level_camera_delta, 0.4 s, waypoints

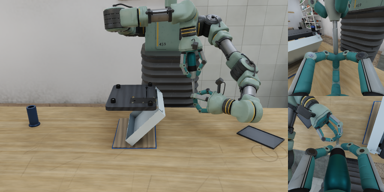R 200 283 965, 15 98 -13, -87 19 45, 22, tips 0 -17 146, 22 10 146, -14 10 146. L 205 386 952, -68 6 73, 63 -47 62, 0, tips 0 8 132, 6 -4 132, -6 -4 132. Base. Camera 515, 0 37 93, 100 1 0

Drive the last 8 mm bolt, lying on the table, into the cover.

R500498499503545493485t500526484i467481476m529484477 L500500500t500497498i496502497m504502498 B500500500
